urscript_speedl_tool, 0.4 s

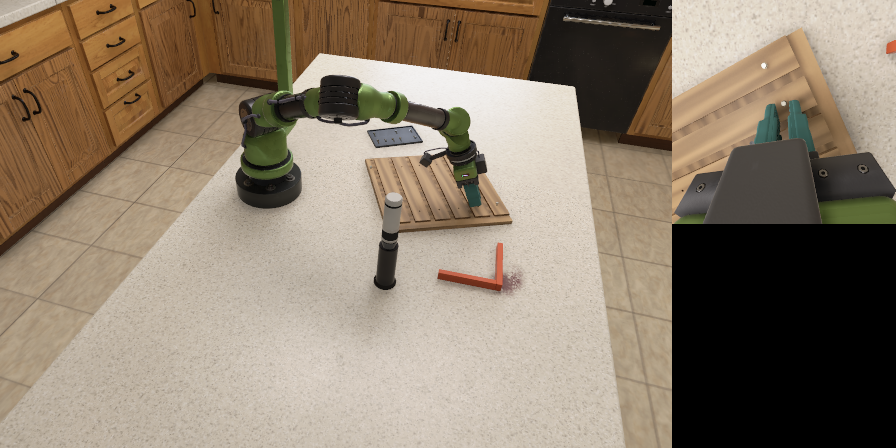R 347 733 939, 38 92 -5, -16 1 -99, 14. Camera 772, 1 66 75, 100 -1 0

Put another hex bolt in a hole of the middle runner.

speedl(in_tool([-0.029, -0.080, -0.071, 0.14, -0.34, -0.43]), a=5)
rq_move(217)
